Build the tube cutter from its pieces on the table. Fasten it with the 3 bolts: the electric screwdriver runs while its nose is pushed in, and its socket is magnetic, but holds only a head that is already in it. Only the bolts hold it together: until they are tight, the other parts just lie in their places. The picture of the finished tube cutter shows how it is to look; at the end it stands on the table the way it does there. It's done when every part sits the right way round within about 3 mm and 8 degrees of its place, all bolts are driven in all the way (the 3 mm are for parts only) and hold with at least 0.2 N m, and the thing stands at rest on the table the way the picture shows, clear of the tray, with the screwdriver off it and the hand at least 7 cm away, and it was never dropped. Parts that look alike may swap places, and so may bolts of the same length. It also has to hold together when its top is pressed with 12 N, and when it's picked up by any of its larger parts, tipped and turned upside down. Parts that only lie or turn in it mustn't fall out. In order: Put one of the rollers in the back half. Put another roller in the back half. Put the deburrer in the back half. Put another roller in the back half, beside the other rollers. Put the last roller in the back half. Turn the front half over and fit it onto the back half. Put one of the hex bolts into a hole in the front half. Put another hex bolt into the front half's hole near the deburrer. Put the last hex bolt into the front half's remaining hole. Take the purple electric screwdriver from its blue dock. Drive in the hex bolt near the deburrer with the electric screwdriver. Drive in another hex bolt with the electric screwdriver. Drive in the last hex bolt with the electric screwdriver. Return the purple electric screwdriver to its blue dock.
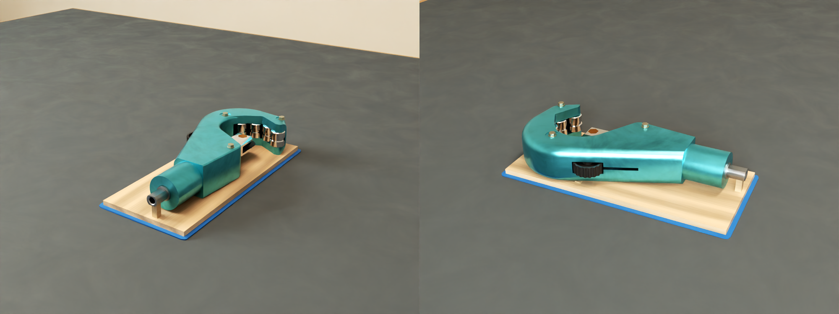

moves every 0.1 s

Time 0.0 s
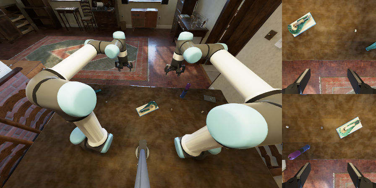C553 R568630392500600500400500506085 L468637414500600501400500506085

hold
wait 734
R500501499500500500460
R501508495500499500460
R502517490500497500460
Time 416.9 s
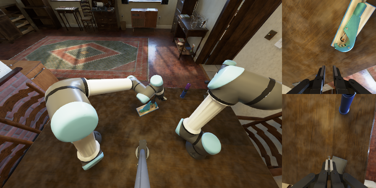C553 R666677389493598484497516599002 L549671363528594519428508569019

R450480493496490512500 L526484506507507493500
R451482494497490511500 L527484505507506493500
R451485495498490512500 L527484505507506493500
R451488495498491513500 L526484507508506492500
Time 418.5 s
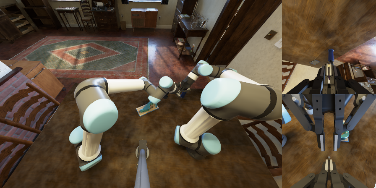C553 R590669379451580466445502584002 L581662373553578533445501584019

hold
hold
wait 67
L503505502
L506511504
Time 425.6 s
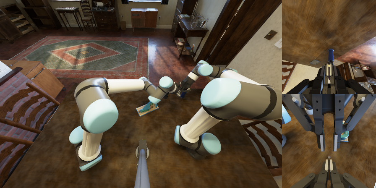C553 R590669379451580466445502584002 L582662373553578534445501584019

L507513504
L506509504
L504505502
L502502501500500499481
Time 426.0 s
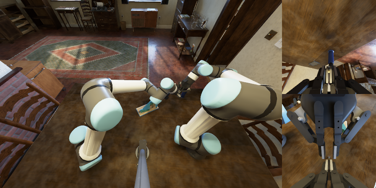C553 R590669379451580466445502584002 L584667375553578533445501584019

L500499500
hold
hold
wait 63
R500500501500500500506
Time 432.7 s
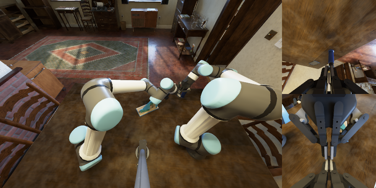C553 R590669379451580466445502584002 L584667375554578533445502584006

hold
hold
hold
R501498500 L499498499
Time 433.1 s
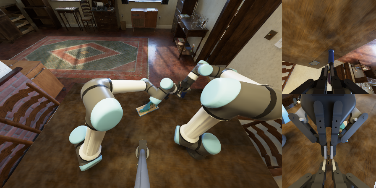C553 R590669379451580466445502584012 L584667375554578533445502584006

R505492503 L494491496
R511485508501500499540 L486488493499500502500
R519478514504499495540 L475495492496501508500
R524475518507499491521 L467506492493501512500
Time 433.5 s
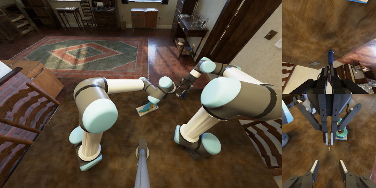C553 R595663383454583468445501583051 L578664372550581531445501584006

R524479520509499488500 L464516492492501515500
R522486519510498486500 L464523493491500517500
R522488519510498485500 L465525493491500518500
R523487520510498485500 L466525493491501518500
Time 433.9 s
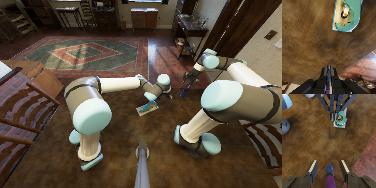C553 R606655392472594481443500582057 L562672369530593520446499584006

R523487519510498485500 L466525493490501517500
R523488518511498485500 L466527493490501517500
R522492517510498486500 L469531494492501516500
R519499514508498489500 L476533496494501512500
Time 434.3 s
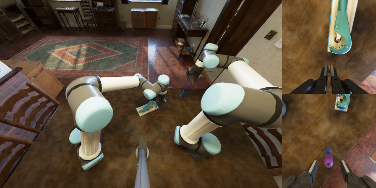C553 R615650399490599493441500581057 L550683366510599508448498585006

R513508509505499492500 L486530498496500508500
R506513504503500496500 L494522500498500504500
R501509501 L499511500
hold
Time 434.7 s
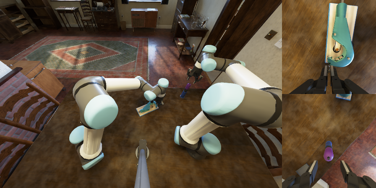C553 R619653402499600499440500580057 L544694365500600503448498586006

L500500500
hold
R500501500
hold
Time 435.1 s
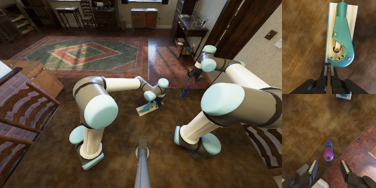C553 R619653402499600500440500580057 L544694365500600503448498586006

hold
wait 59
L499501501499500500500
L498502501498500499500
L498504501
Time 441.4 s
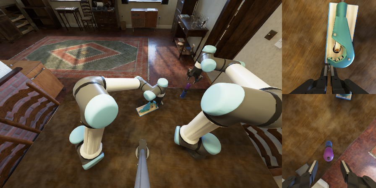C553 R619653402499600500440500580057 L544695365501600501448499586006

L499505501
L499504501
L499503501
L500503501
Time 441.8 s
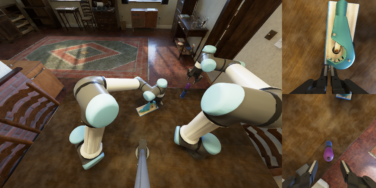C553 R619653402499600500440500580057 L543697366501600501448500586006

L500503500
L500503500
L500505500
L500506500
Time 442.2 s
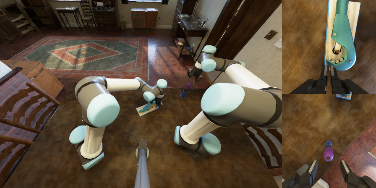C553 R619654402499600500440500580057 L543698366501600501448499586006

L500506500
L500506500
L500505500
L500504500
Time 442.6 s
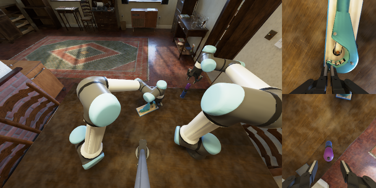C553 R619654402499600500440500580057 L543701366501600501448499586006

hold
hold
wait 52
L500500500500500500514
L500500500500500500508
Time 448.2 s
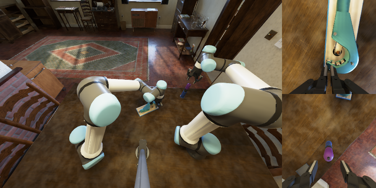C553 R619654402499600500440500580057 L543701366501600501448500586014

hold
hold
R501501499500500499492 L500499500
R501507499 L501494500
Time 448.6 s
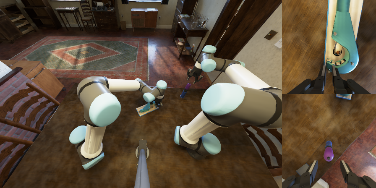C553 R620654402500600500440500580052 L543701366501600501448500586014

R502515499 L501487500
R501523500 L501478500
R500527500 L501472499
R499527501 L501475499
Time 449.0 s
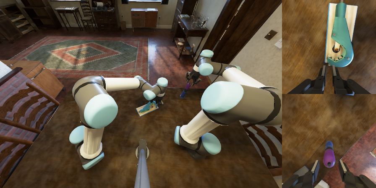C553 R620663402500600499440500580049 L544692366501600501448499586014

R498523501 L500482499
R499516500 L499492500
R500511500
R501509499
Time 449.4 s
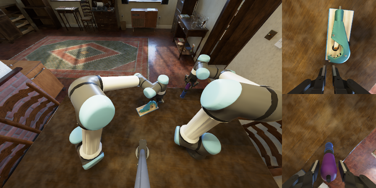C553 R620671402500600500440500580049 L544687366501600501448499586014

R500508499
R500505499
hold
hold
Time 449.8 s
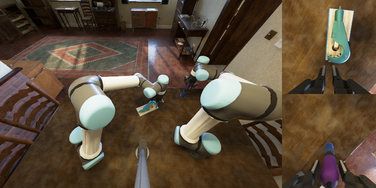C553 R620673402500600500440500580049 L544687366501600501448500586014

R500500500500500500460
R500500500500500500460
R500500500500500500460
hold
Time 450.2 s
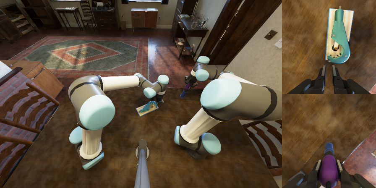C553 R620673402500600500440500580035 L544687366501600501448500586014

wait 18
R500497500 L498499500500500500536
R500488501 L493499500
R500475502 L487497501
R500461502 L481495503
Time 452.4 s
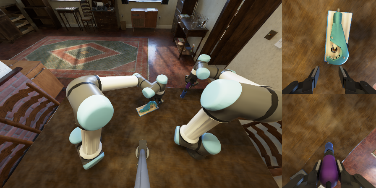C553 R620668402500600500440500580035 L541687366501600501448499586050

R500454501 L475492503
R501453501 L471489504
R500458499 L468488504
R494464496 L467489502
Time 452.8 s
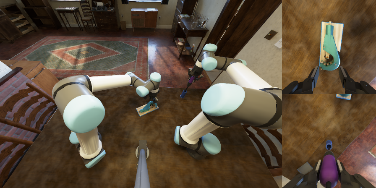C553 R620649402500600500440500580035 L528682367501600501448500586050

R484474492 L467489501
R469489486 L467489503
R457500481 L466490504
R453506479 L467491502
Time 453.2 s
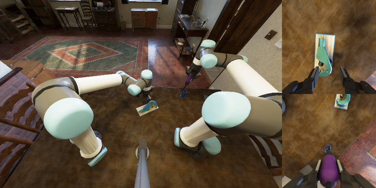C553 R607643396501600500440501580035 L513678368501600501448500586050

R453505479 L467491501
R453503478 L466491501
R453502477 L465491501
R452502477 L465491501
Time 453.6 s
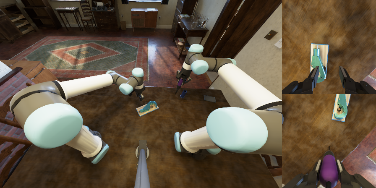C553 R586645386501600500440501580035 L498674368501600501448500586050

R450503478 L465490502
R451503479 L466490502
R451503479 L466490502
R453503479 L467491502
